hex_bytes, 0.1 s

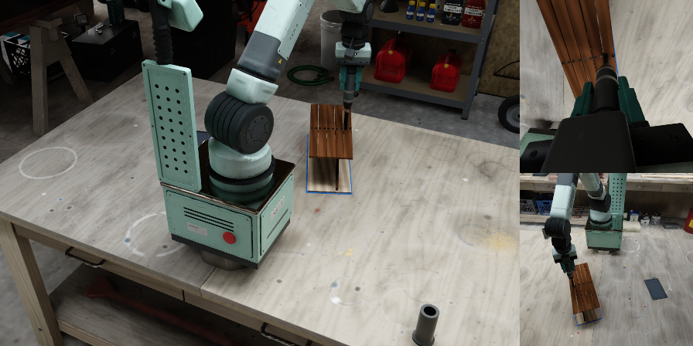R 253 729 1456, 0 100 0, 100 0 -8, 31. Camera 1003, -1 58 81, 100 1 0

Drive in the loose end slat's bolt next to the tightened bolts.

80180181A800800800C6C
